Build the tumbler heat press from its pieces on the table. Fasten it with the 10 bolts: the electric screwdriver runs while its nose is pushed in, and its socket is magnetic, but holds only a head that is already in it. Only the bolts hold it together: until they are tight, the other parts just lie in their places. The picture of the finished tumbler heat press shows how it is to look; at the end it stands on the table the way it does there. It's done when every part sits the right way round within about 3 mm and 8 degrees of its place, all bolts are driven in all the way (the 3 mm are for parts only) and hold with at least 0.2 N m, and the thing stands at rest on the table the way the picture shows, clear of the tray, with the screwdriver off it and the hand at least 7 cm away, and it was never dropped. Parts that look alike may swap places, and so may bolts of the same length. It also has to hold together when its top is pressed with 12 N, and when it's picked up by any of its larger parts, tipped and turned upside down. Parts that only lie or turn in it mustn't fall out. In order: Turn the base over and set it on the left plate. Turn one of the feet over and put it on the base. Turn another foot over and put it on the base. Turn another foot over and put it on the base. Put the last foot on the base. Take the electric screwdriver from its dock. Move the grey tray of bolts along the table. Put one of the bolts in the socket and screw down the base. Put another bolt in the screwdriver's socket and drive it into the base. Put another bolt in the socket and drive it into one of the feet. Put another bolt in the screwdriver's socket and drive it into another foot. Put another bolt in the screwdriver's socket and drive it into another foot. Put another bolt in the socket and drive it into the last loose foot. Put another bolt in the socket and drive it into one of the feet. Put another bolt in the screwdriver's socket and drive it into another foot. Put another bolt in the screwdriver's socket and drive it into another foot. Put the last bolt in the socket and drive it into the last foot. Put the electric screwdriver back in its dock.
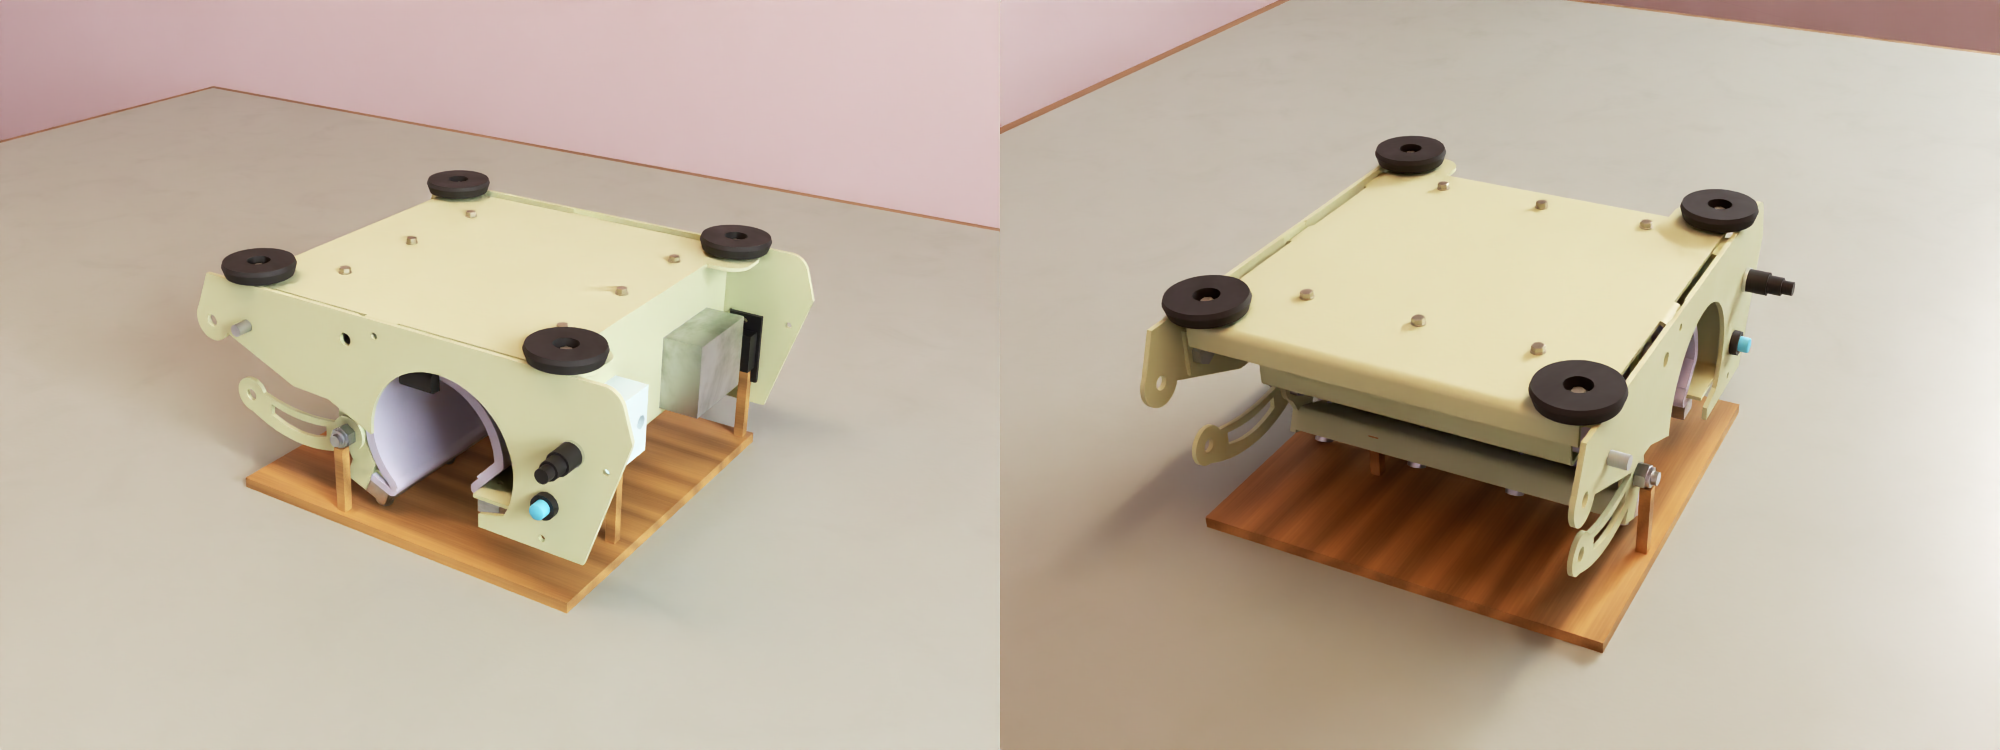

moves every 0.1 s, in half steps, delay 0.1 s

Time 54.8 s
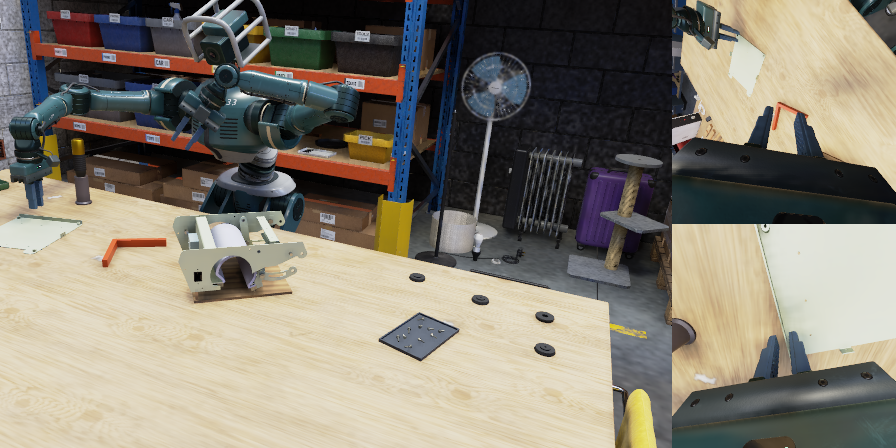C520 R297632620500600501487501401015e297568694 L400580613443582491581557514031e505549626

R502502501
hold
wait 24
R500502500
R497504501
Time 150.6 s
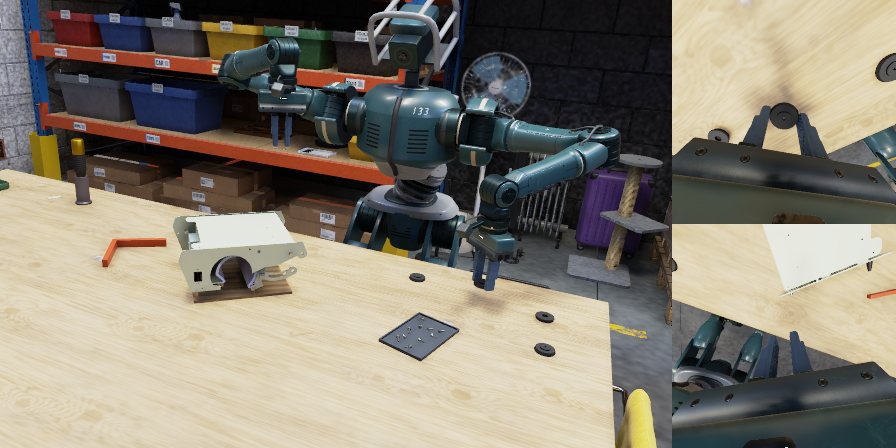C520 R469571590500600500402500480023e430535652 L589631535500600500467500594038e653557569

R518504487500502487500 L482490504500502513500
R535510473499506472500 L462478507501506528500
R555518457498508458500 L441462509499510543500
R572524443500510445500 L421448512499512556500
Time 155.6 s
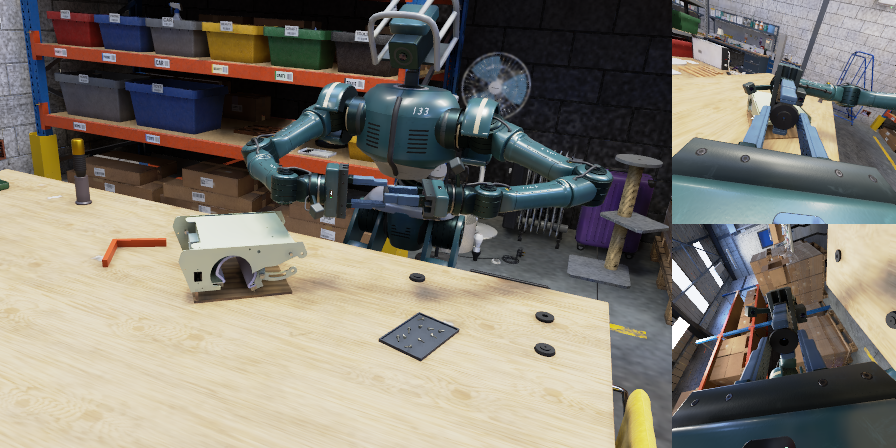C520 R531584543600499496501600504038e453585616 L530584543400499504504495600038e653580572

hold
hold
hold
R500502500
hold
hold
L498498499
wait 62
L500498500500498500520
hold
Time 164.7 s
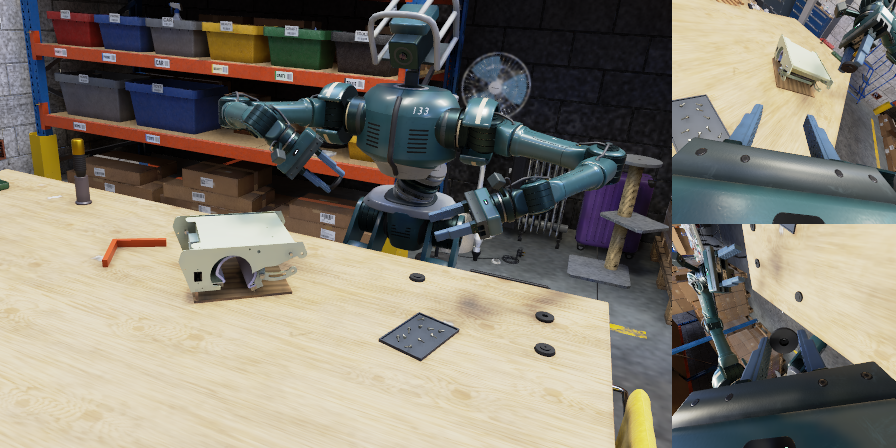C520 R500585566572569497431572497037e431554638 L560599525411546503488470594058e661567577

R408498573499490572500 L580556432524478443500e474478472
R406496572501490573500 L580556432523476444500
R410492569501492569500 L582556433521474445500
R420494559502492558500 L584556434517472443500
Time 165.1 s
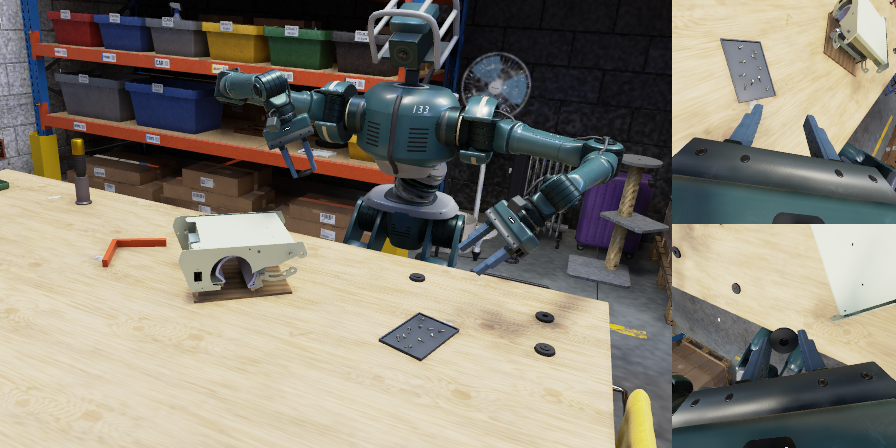C520 R483584580534594498406534492038e429544646 L575609513432574502463464586058e656564572

R440494543503494545500 L584554434514472444500
R463496526502496526500 L584554434512470445500e444486460
R482500513501498514500 L581552435508470447500
L575548438504472450500
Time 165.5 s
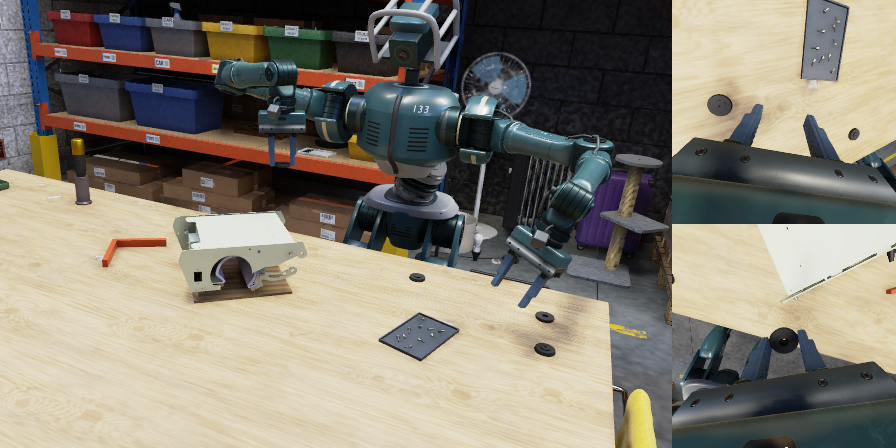C520 R470583589502600500401502488038e428539652 L594621499466594502434475571058e646562564

L563548448502476458500
L546548461499482468500
L526542478499490481500
L508532489499496493500
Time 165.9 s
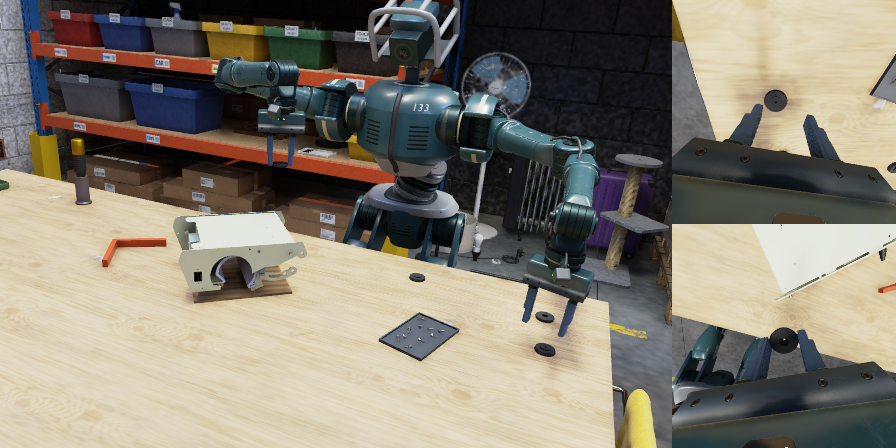C520 R469583590500600500401500488038e428538652 L608631488496600501418496557058e634563558

L501520494499500497500
hold
L497504501
L499502502
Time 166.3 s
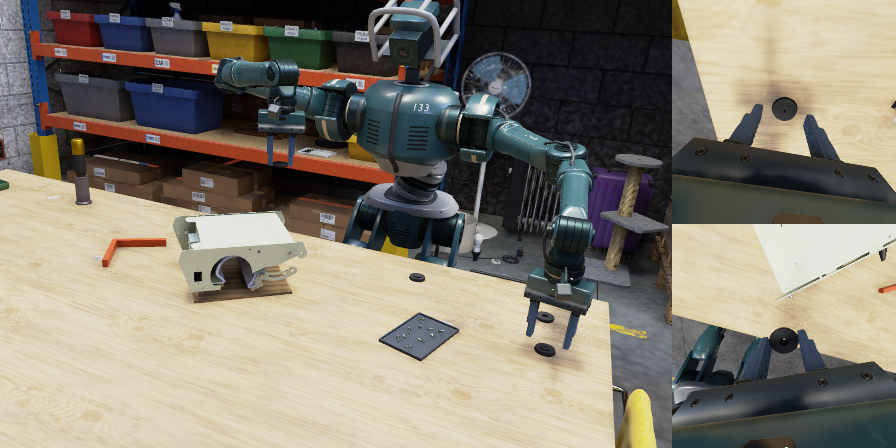C520 R469583590500600500401500488038e428538652 L609635486500600501417500555058e630565556

hold
hold
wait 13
L500502500
L500506500
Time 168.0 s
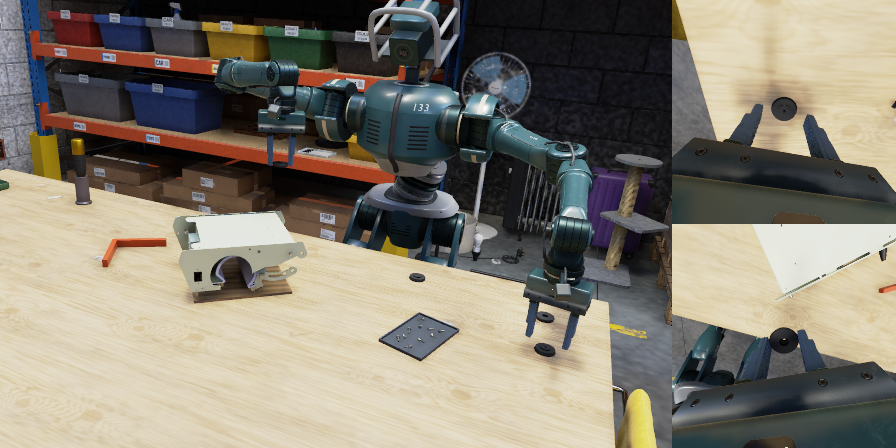C520 R469583590500600500401500488038e428538652 L609635486500600500417500555058e631565557

L500510500
L500512500
L500512500
L500512500
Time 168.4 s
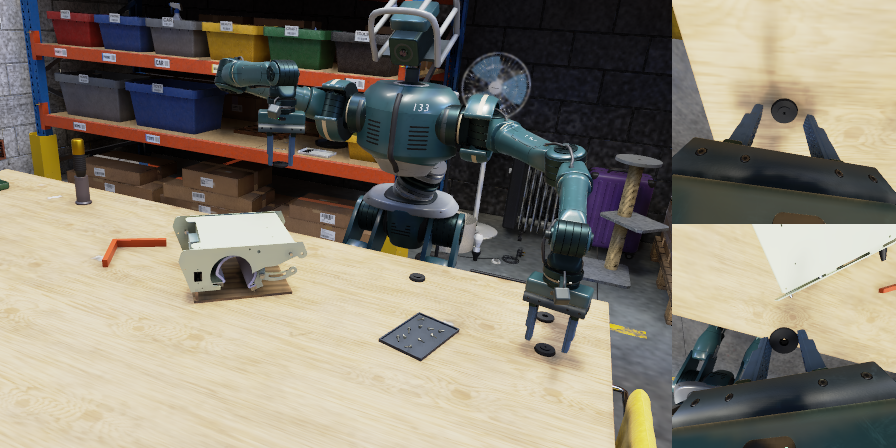C520 R469583590500600500401500488038e428538652 L609638487500600501417499555058e630566556

L498512499
L498514499
L500512500
L502510501
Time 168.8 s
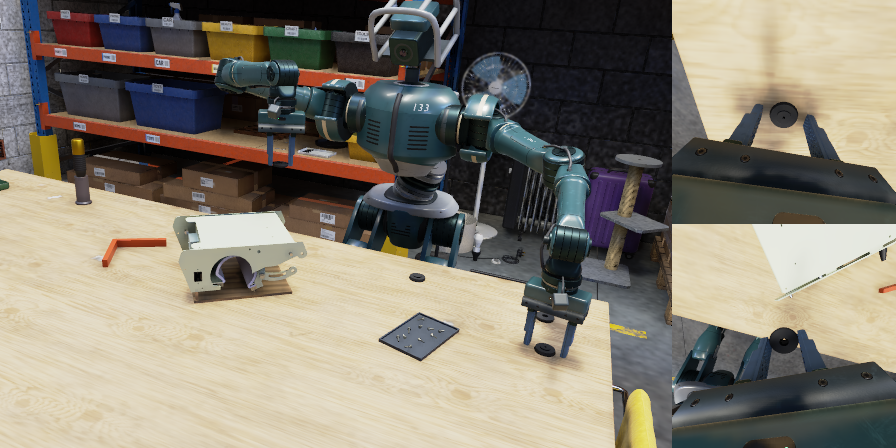C520 R469583590500600500401500488038e428538652 L609640486500600500417500555058e629567556

L502508501
L500508500
L500500500
hold
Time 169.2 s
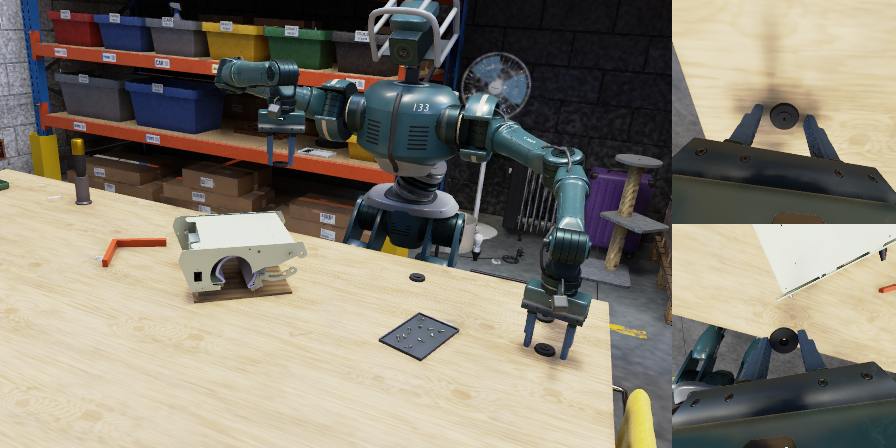C520 R469583590500600500401500488038e428538652 L609641486500600500417500555058e629568556

hold
hold
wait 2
L500500500500500500460
L500500500500500500460
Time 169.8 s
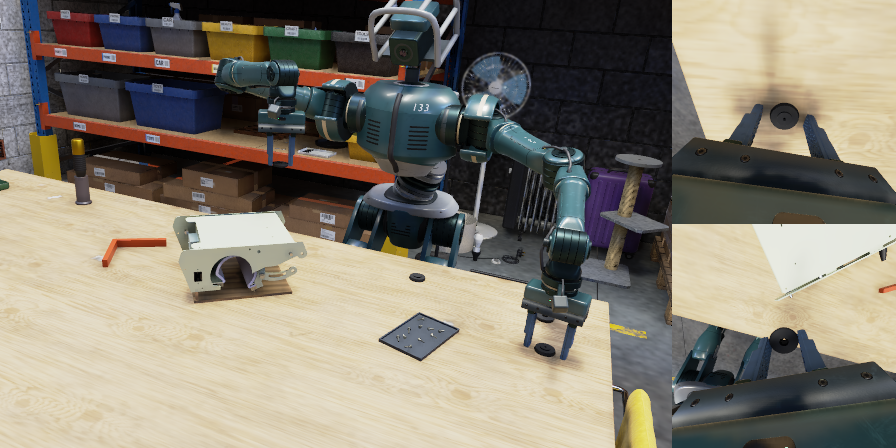C520 R469583590500600500401500488038e428538652 L609641486500600500417500555052e629568556

L500500500500500500460
L500500500500500500460
L500500500500500500490
L500500500500500500490
L500498500500500500490
L500490500
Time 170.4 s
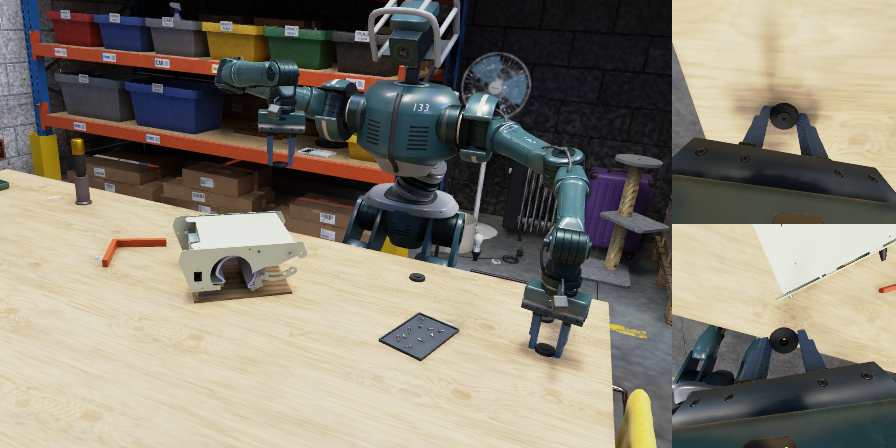C520 R469583590500600500401500488038e428538652 L609641486500600500417500555038e629568556

L500480500
L500468500
L500464500
L500462500
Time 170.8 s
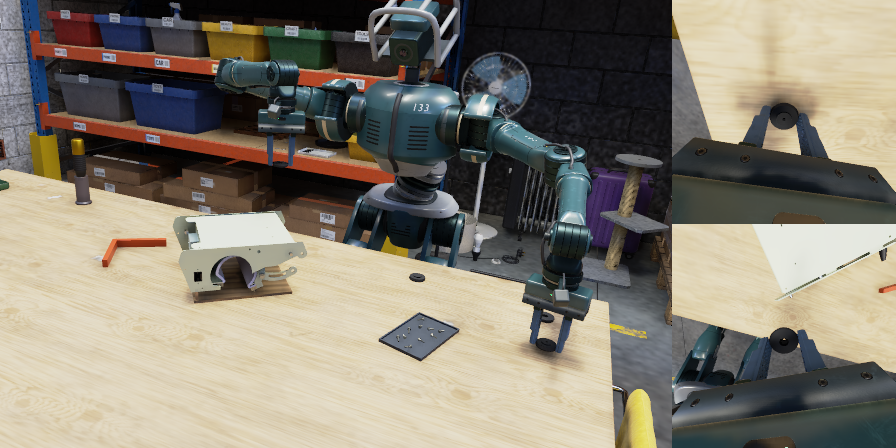C520 R469583590500600500401500488038e428538652 L609636486500600500417500555038e631565557

L500468500
L498482499
hold
hold
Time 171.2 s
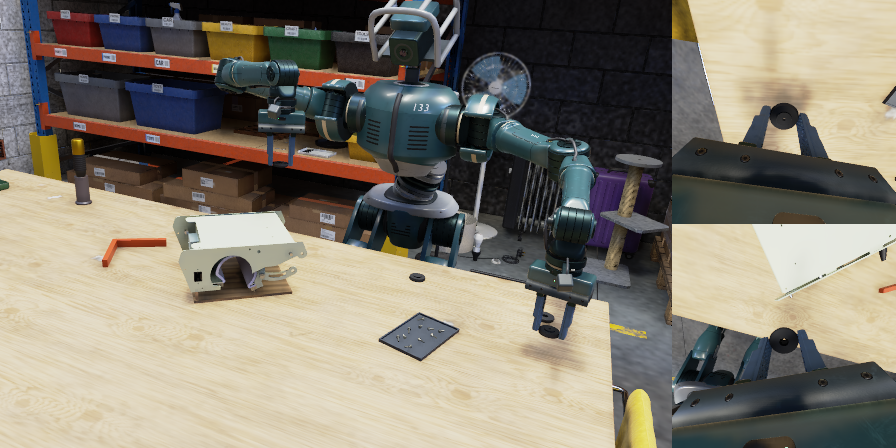C520 R469583590500600500401500488038e428538652 L609631486500600500417500555038e631563557

hold
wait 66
R498504499 L498498504
R497514494 L492492511500496500500
R493530487 L483484523500490500500
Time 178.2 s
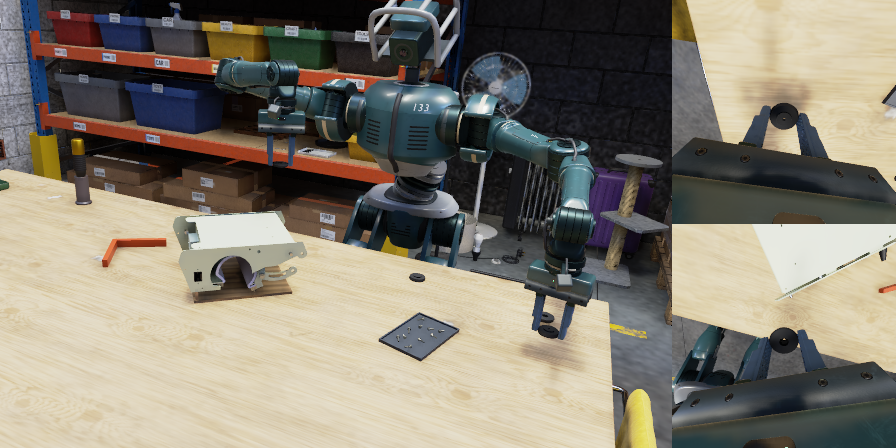C520 R469584590500600500401500488038e428539652 L609631487500600500417500555038e632562557

R491550475500502500500 L470470538500484500500
R488566468 L460458553500480500500
R487574466 L449448568502476501500
R490568472 L447446576502472501500
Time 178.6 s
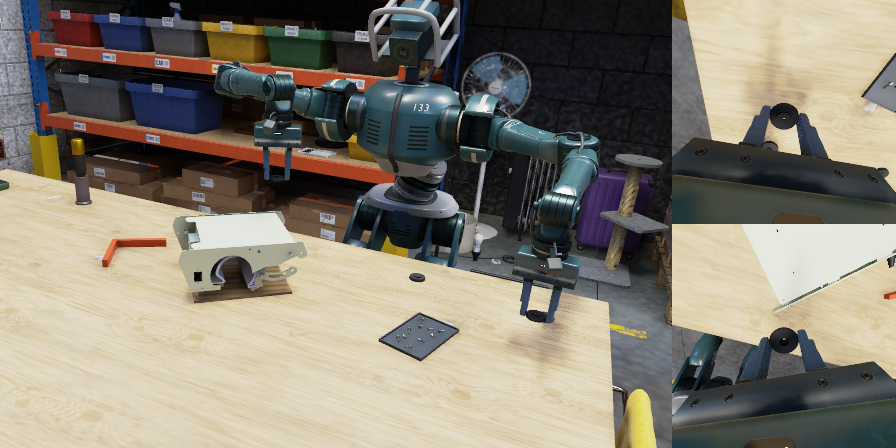C520 R467595584500600500401500489038e428544648 L602624496500600500410500544038e640558561

R493554483 L444444579502472501500
R498536492 L445446577502472501500
R499520497500502500500 L446444575503472499500
R498508499 L446444573503472499500e503472506
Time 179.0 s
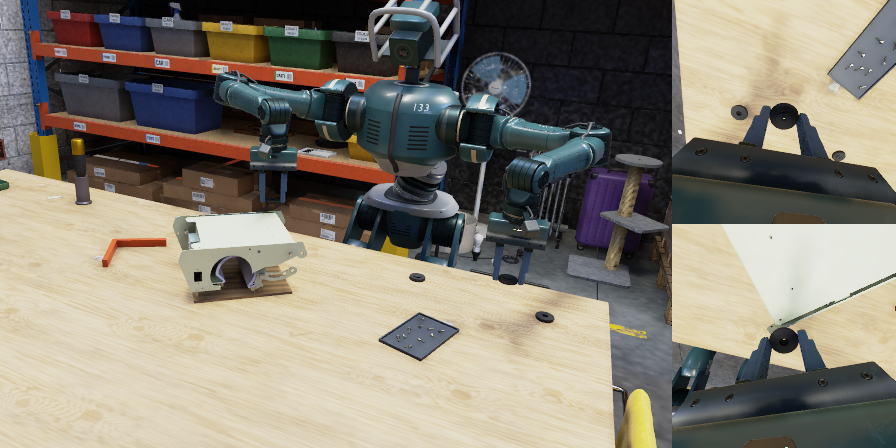C520 R466606581500600500401500489038e428548646 L590612512500600500403500525038e645554564

R498502499e501494503 L444442574502472501500
L441444575502472501500
L440444577502472501500
L443446576500472500500
